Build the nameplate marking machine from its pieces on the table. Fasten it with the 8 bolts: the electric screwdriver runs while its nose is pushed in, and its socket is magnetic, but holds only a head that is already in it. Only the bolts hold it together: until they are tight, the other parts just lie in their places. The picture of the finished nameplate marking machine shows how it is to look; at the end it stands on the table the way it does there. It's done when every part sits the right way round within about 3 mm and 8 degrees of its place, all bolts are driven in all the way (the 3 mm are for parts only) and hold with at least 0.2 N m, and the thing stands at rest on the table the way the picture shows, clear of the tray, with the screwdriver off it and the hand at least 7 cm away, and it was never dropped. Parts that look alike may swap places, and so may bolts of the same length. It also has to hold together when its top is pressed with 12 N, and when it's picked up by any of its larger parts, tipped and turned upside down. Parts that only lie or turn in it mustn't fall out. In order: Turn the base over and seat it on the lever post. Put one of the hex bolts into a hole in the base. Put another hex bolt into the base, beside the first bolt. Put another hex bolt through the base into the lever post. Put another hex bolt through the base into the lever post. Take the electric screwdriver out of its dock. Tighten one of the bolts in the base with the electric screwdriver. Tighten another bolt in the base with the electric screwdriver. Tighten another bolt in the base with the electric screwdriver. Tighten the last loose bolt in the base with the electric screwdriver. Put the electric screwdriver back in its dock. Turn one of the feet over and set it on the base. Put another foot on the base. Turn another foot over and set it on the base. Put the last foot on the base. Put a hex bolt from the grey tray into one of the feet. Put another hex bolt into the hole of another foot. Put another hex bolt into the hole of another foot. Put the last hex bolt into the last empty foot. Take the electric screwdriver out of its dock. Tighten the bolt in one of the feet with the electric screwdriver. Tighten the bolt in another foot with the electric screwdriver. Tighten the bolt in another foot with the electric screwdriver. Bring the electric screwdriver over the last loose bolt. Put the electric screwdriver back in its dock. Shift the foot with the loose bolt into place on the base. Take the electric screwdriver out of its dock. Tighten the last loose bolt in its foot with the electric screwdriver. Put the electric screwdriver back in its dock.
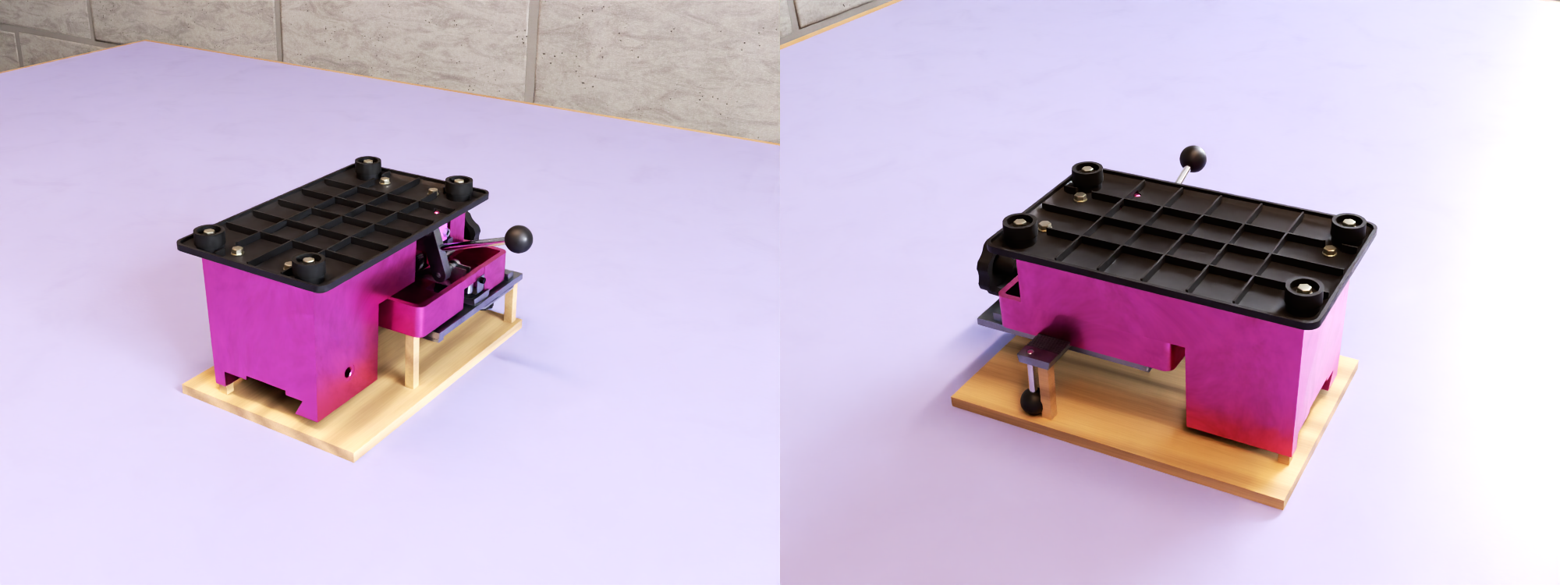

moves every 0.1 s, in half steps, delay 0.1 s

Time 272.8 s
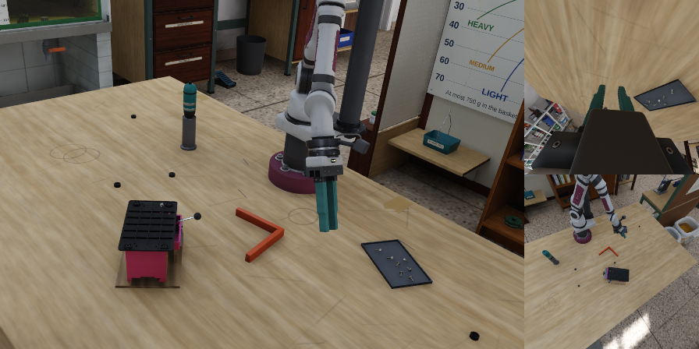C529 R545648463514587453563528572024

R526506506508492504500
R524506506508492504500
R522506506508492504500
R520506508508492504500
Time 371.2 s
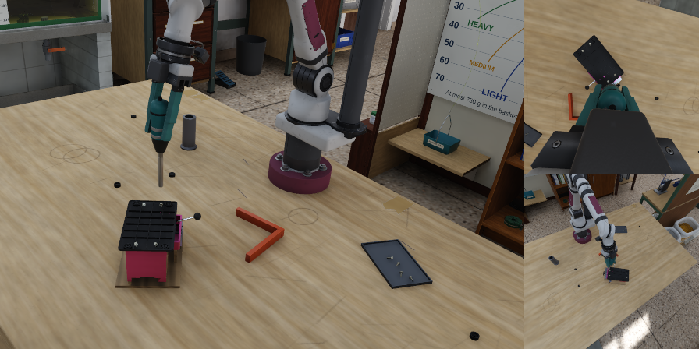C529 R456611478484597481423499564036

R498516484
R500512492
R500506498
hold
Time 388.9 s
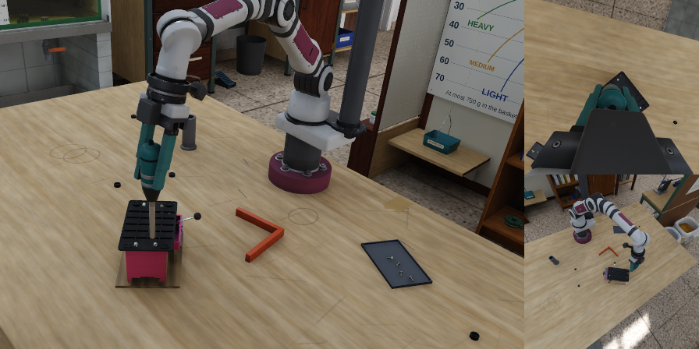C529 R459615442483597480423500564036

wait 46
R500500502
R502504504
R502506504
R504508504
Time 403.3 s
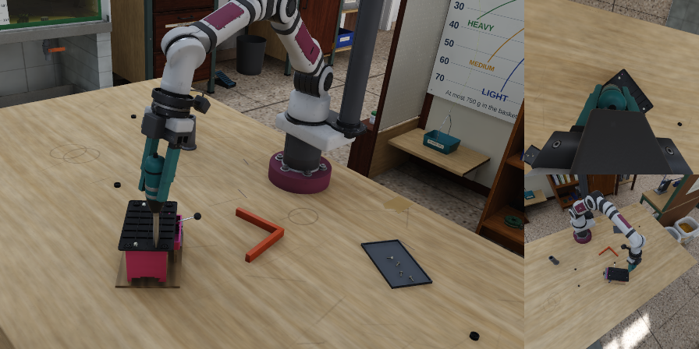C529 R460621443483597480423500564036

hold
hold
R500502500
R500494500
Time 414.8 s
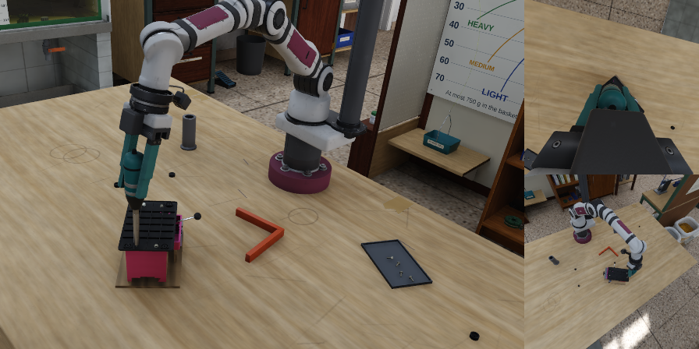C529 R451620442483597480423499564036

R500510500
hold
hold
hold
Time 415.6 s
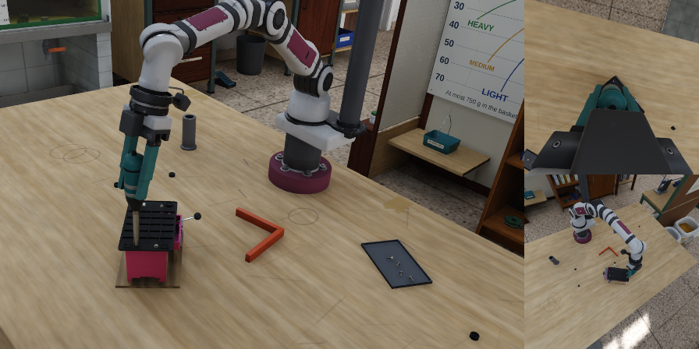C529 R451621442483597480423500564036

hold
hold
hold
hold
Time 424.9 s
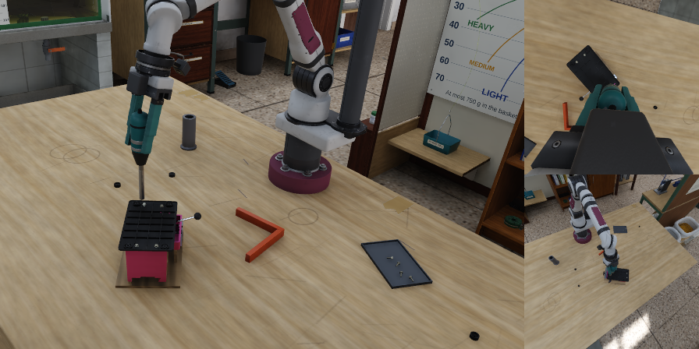C529 R448616474483597480423500564036

R502506504
R502504502
R504504502
R504504502
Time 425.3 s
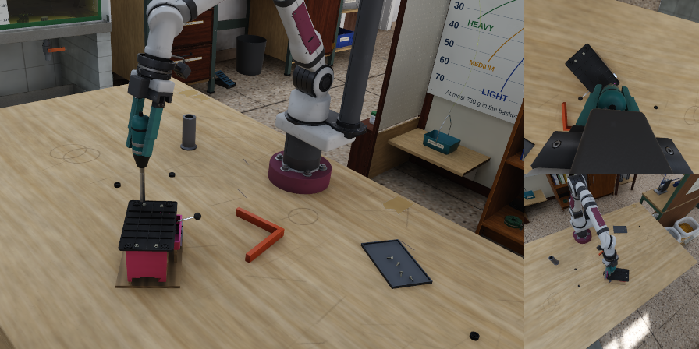C529 R448617475483597480423500564036

hold
R500500500
hold
hold
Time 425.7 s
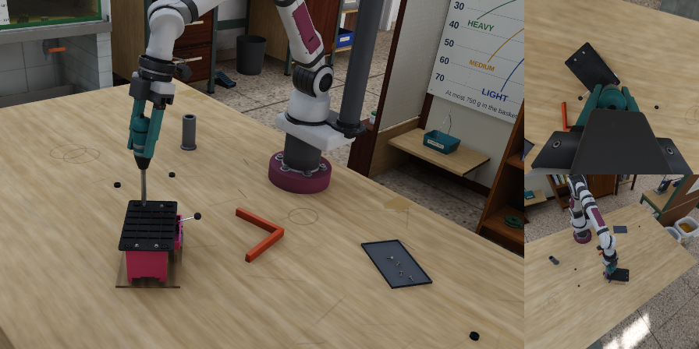C529 R448618475483597480423500564036

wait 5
R500500500
hold
R500502500
R500502500
R500502500
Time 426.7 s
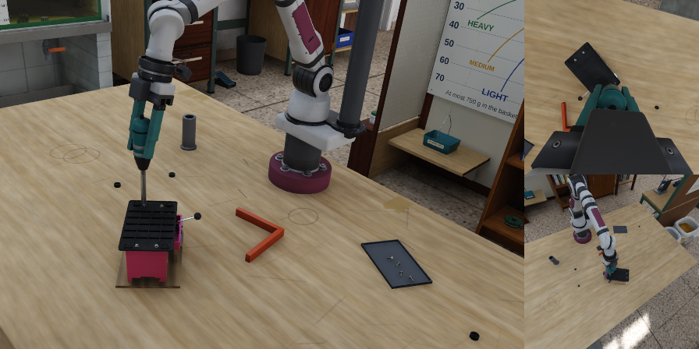C529 R448619475483597480423500564036

hold
R502500502
R500502502
R500502502
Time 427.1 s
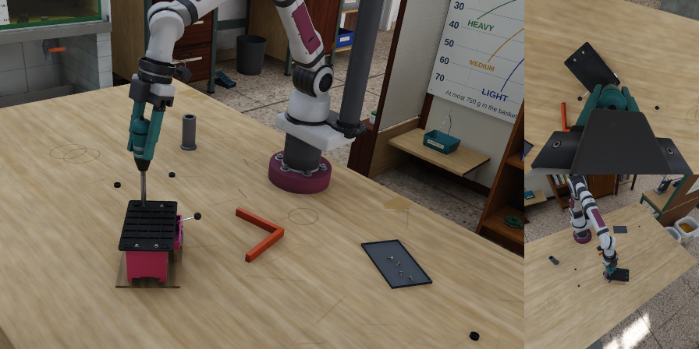C529 R448619475483597480423500564036

hold
R500504502
hold
R500506502
R500508502
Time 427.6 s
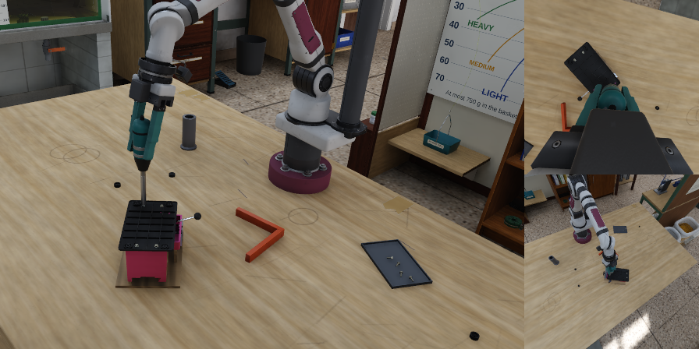C529 R448619476483596480423500564036

R500508502
R500508502
R500508502
R500510502
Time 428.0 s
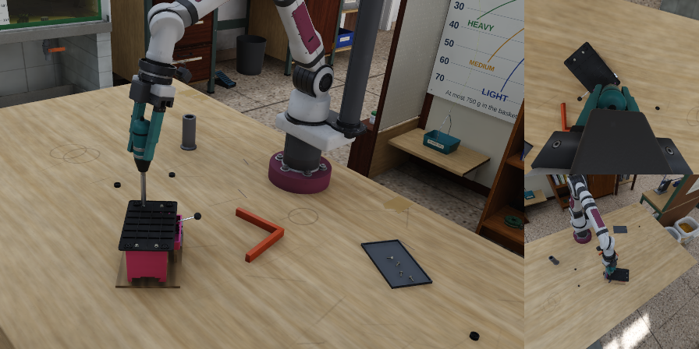C529 R448620476483596479423500564036

hold
R500510502
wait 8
R500508502
R500502504
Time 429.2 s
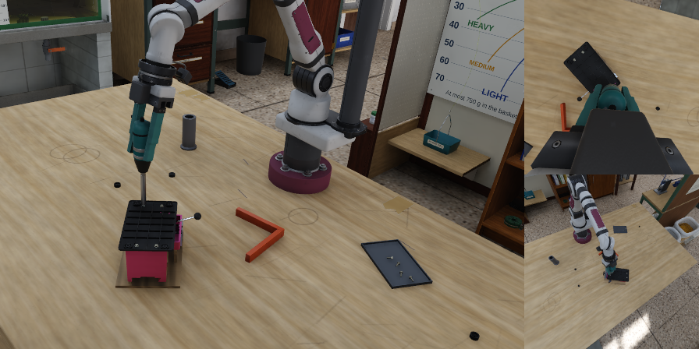C529 R448620476483596479423500564036

R500498504
R500498504
R500496502
hold
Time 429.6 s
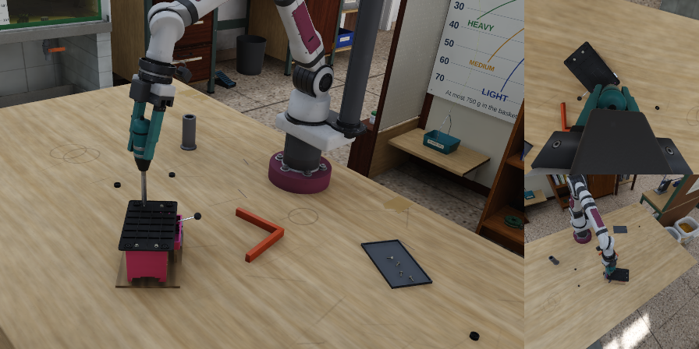C529 R448620476483596479423500564036

R500496500
hold
R500500500
R500502502
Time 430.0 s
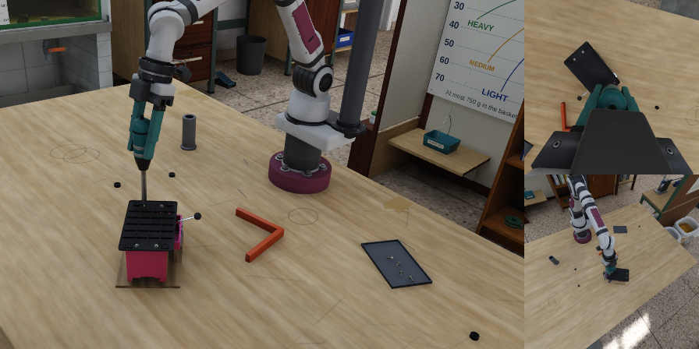C529 R448619476483597480423500564036

R502504502
R502504500
R500506500
R500508500
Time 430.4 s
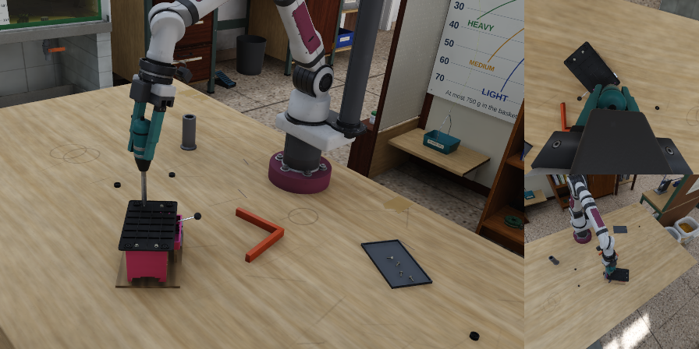C529 R448620476483596480423500564036

R500508502
R500508502
R500510502
hold
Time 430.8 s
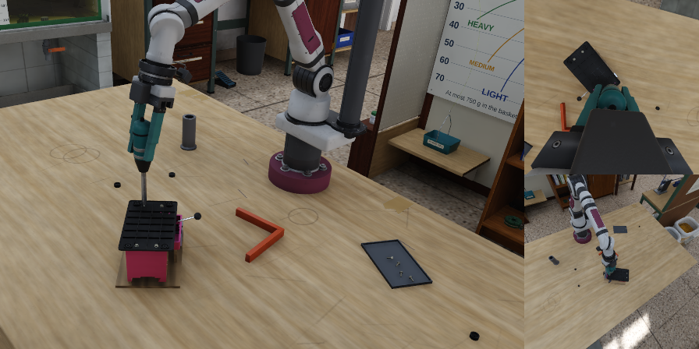C529 R448620476483596479423500564036

hold
hold
hold
hold
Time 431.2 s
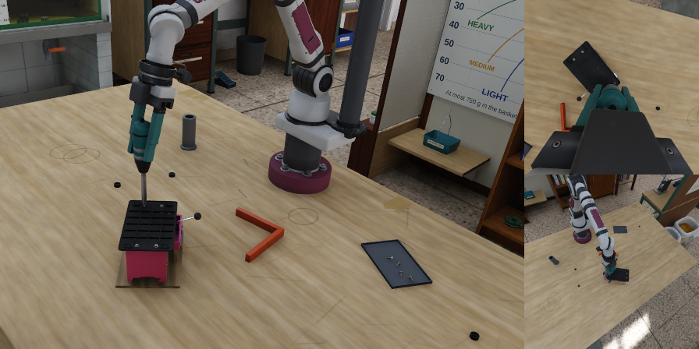C529 R448621476483596479423500564036

hold
hold
hold
hold
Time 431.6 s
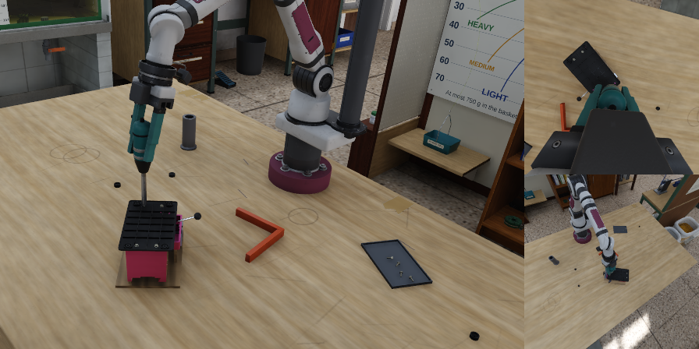C529 R448621476483596479423500564036

hold
hold
R500508502
hold
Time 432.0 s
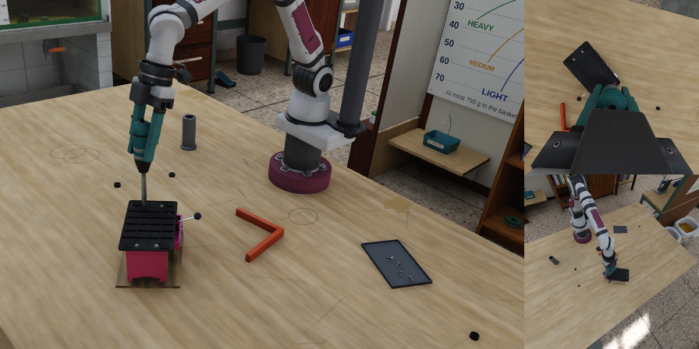C529 R448621476483596479423500564036

R502508500
R502508500
hold
R500508502
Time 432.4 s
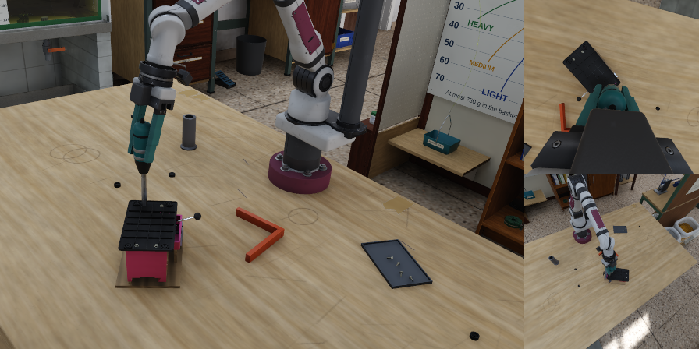C529 R448621476483596480423500564036

hold
hold
hold
hold
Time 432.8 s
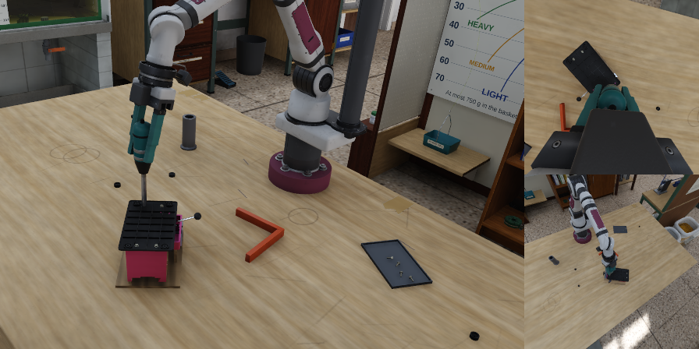C529 R448621476483596479423500564036

hold
hold
hold
hold
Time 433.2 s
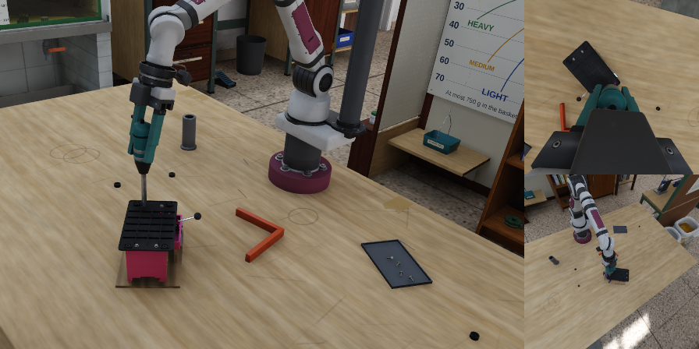C529 R448621476483596479423500564036

hold
hold
hold
hold
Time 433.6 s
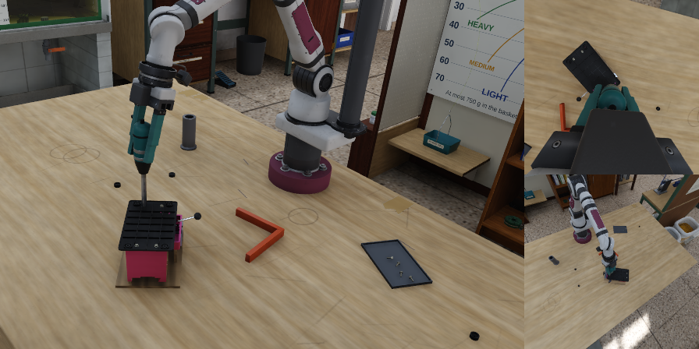C529 R448621476483596479423500563036

hold
hold
hold
hold
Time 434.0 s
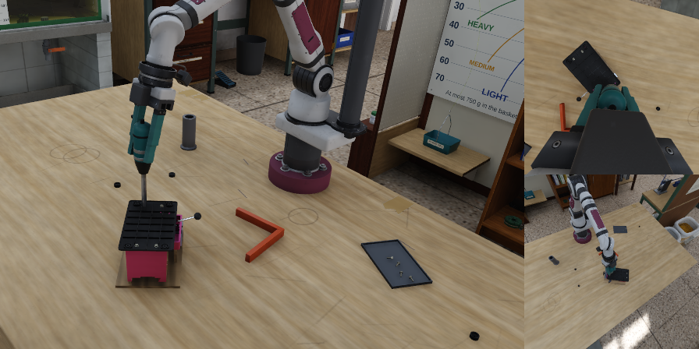C529 R448621476483596479423500564036

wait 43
R500496502
R500484502
R500466518
R502446538
R503448564
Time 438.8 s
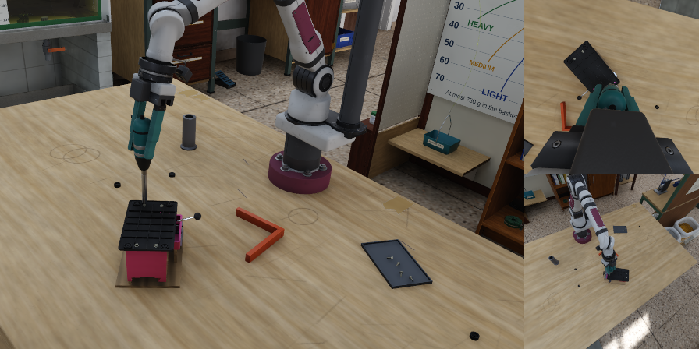C529 R448618477483597480423500564036

R505458586
R505470602
R507476610
R509482610
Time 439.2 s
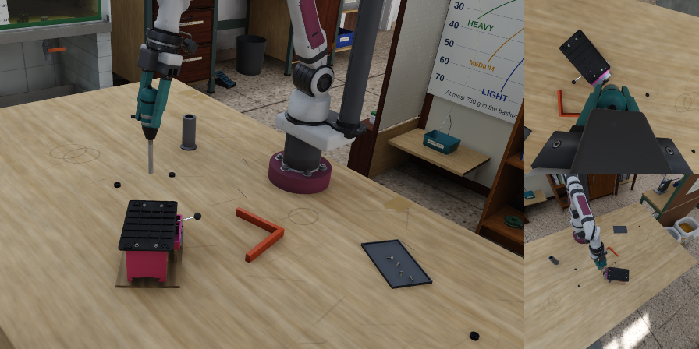C529 R449609494483596479423500564036

R509488610
R509490610504498500500
R509490612
R509492610
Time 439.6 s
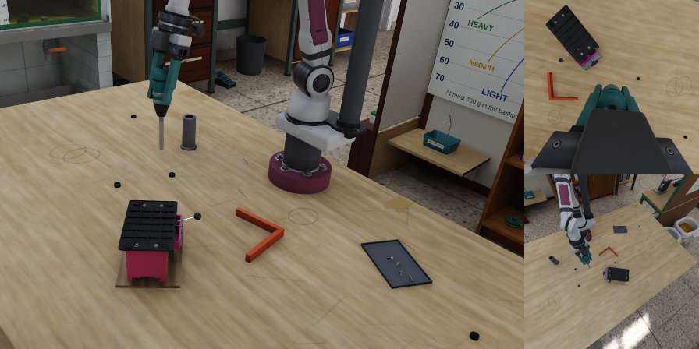C529 R451606517483596479422500563036

R511494610
R511496610502500498500
R509496612
R509500612
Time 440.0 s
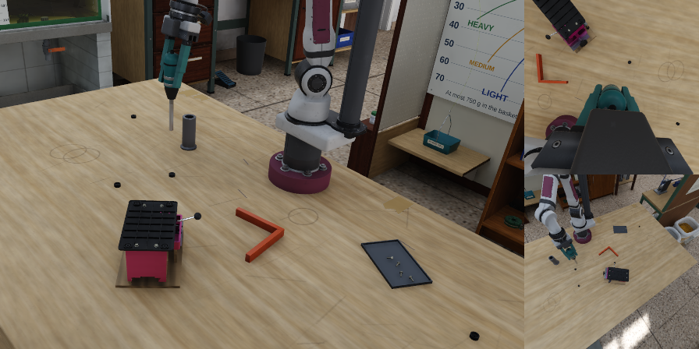C529 R454605540483596479422500563036

R511504610504498500500
R511508610
R509510610
R509514610
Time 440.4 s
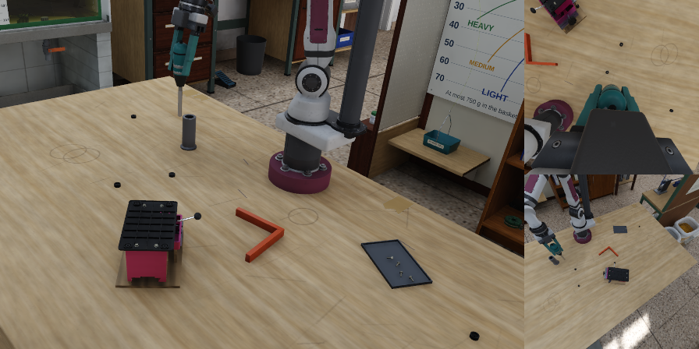C529 R456606563483596479421500562036

R509518608
R507526598
R505534588
R505540560
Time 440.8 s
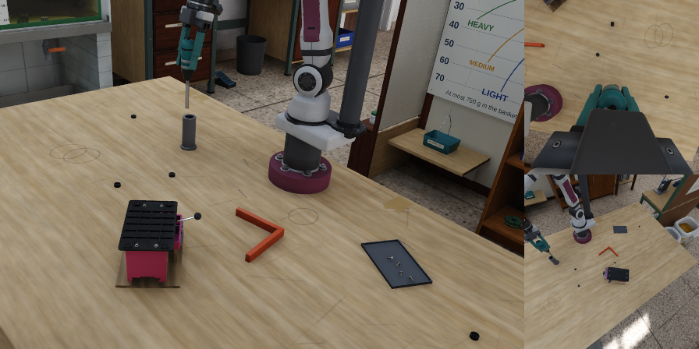C529 R458610585484596479421500562036

R504542528
R500542510
R500538502
R500538500
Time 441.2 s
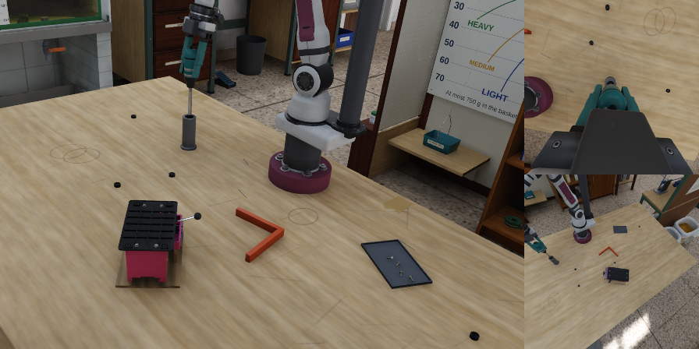C529 R458619593484597480421500562036

R500542502
R500544502
R502544500
R502542498
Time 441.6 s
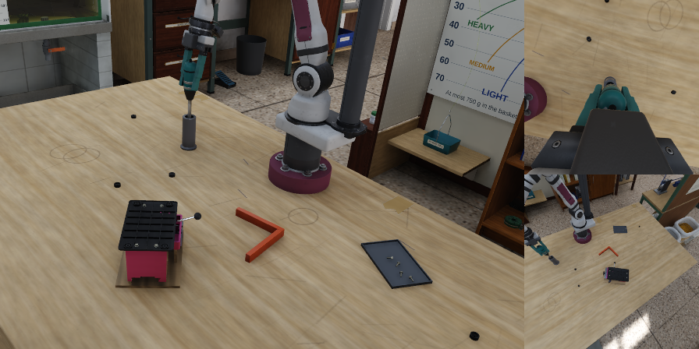C529 R458629593484597480421500562036

R500540498
R500534500
R502530500500498500500
R502524500
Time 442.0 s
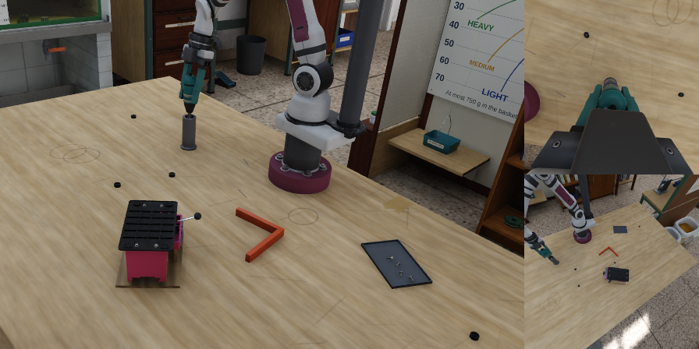C529 R458638593484597480421500562036

R500516500
R500510500
R500508500
R500504500
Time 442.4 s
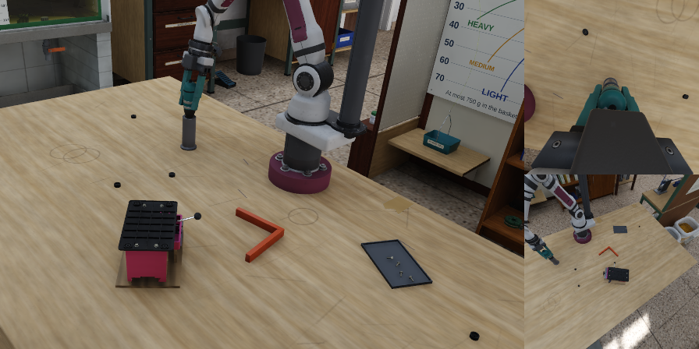C529 R458642593484597479421500561036

R500502500
hold
hold
hold
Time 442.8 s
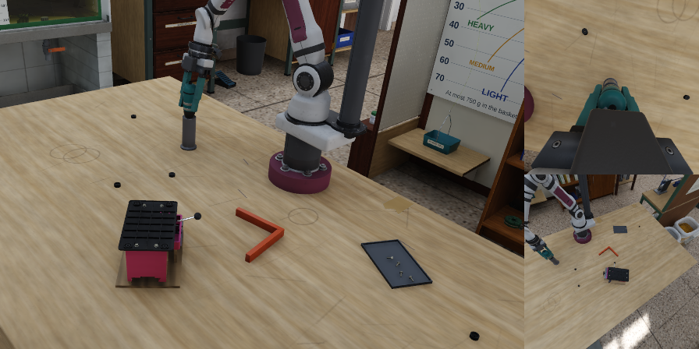C529 R458643593484596479421500561036

hold
hold
hold
R500500500500500498524
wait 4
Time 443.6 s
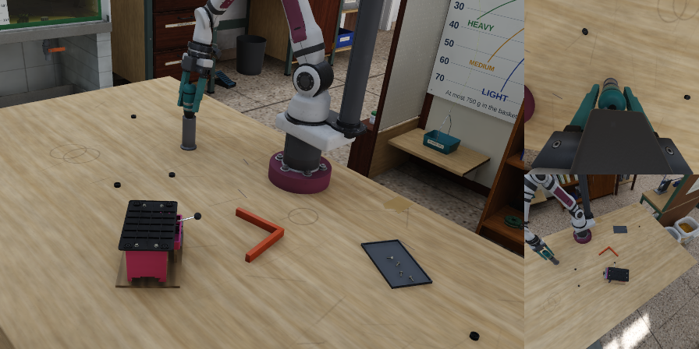C529 R458643593485597479421500561053

hold
hold
R500492500
R500480500
R500462500
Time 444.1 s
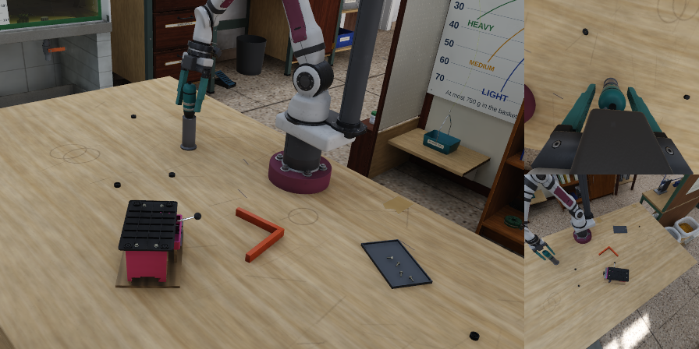C529 R458642593485597479421500561060

R500446498
R500434500
R500428500500500500500
R500430500
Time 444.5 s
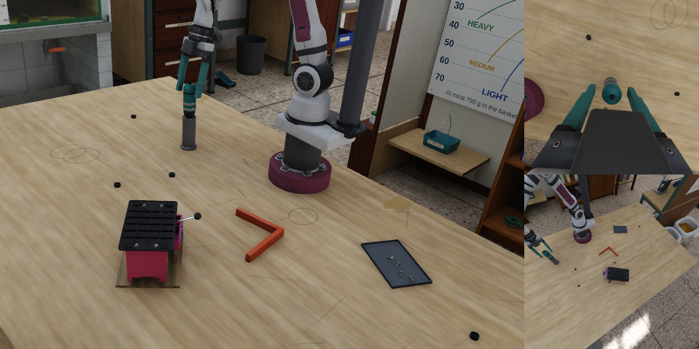C529 R458630593484597480421500561060

R500438500
R500450500
R500464500
R498480500
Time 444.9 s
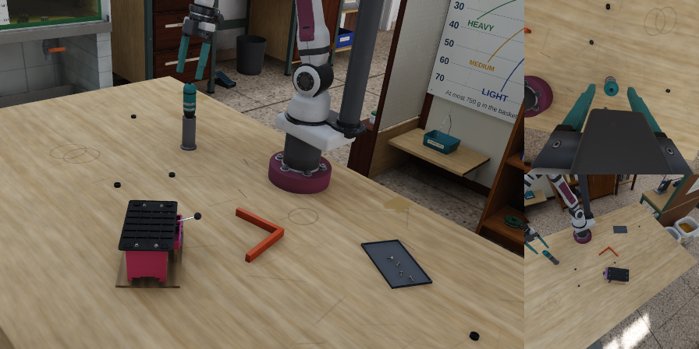C529 R458617593484597480421500561060

hold
R500498500
hold
R500500500
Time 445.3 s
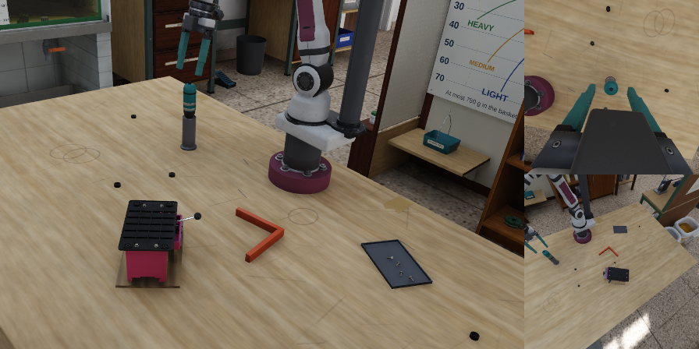C529 R458615593484597480421500561060

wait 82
R500494500
R500482500
R494474508508498498500
R484474522524490494500
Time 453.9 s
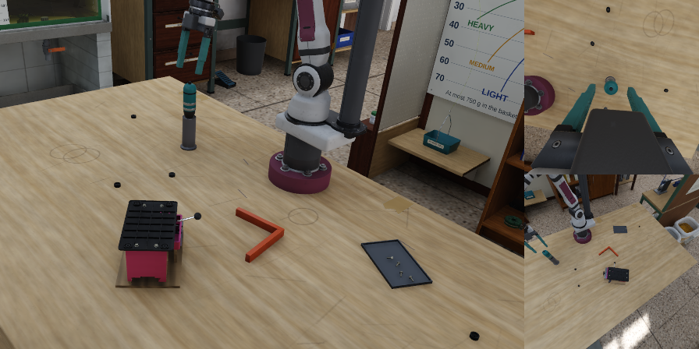C529 R458614593484597480421500561060

R476486534536484488466
R470504542544482486500
R462520548548480486500
R453532552548478486500
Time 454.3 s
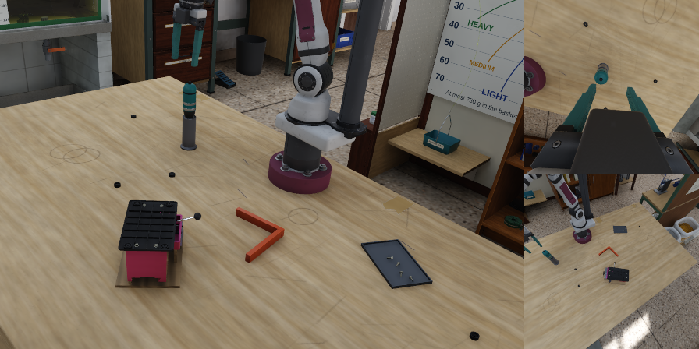C529 R454611599493600501415493552050

R447540553550478487500
R443546555550478487500
R441550555550478487500
R439554555550478489500
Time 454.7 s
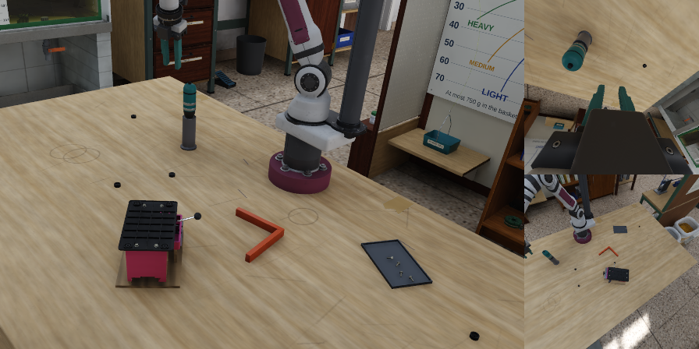C529 R443619611501594535407488535026

R437558555548478488500
R435562553546480488500
R435564553544480488500
R437568551542480490500
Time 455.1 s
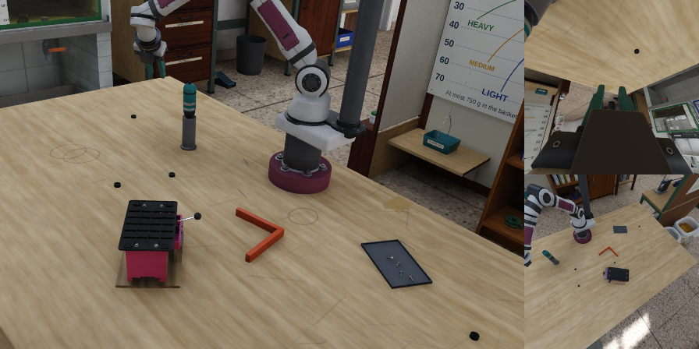C529 R431631623503576565402490517026

R441572551538482490500
R441576549534482492500
R448578543530484492500
R456578536526488494500
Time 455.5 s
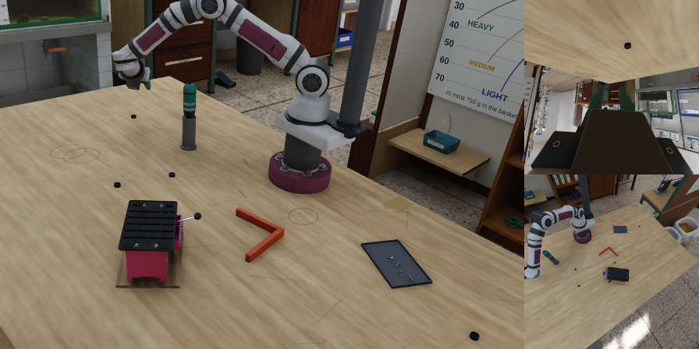C529 R418646634500556583400496503026

R468572528518490496500
R480562518512492498500
R490548510
R494534506504496500500
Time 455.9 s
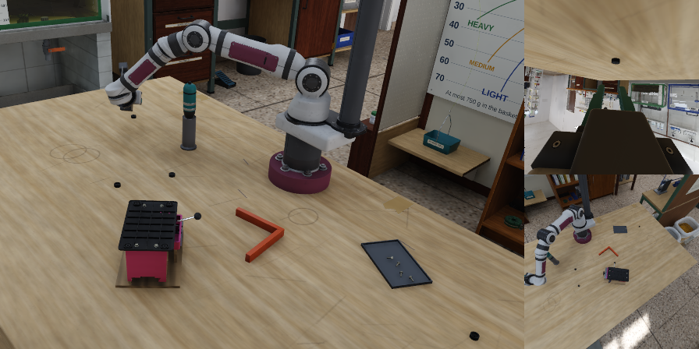C529 R411660640496544590400500496026

R498524504
R500516500
R500510500
hold
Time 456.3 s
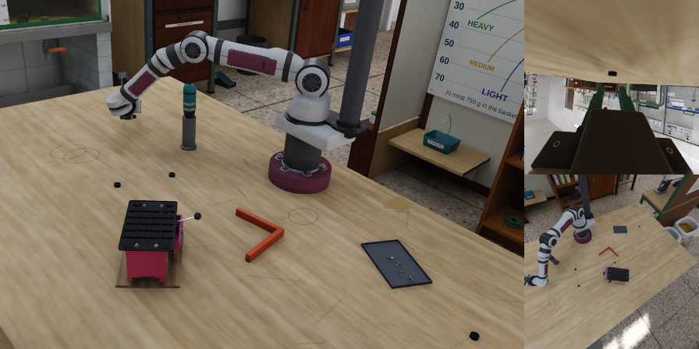C529 R410666640495542591400500494026

hold
hold
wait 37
R500506500
R502516500
